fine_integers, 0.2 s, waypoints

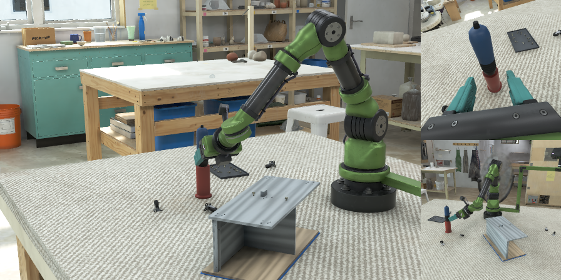R 346 -219 123, -12 -84 -53, -99 14 0, 58. Camera 1087 1149 540, -46 -85 -23, -88 48 -2
34597,-21873,12329,14687,-17016,8173,5841

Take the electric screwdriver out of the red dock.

34654,-21944,12328,14699,-17016,8181,5841
